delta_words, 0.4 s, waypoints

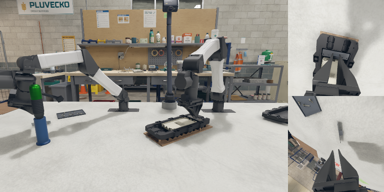R -515 233 696, -49 81 32, 37 53 -76, 15. L 250 259 720, 0 100 0, 56 0 -83, 17. Camera 312, 0 22 98, 100 0 0

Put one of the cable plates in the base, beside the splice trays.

L right 1 down 4 away 1 tipaway 1 tipright 1 close 3
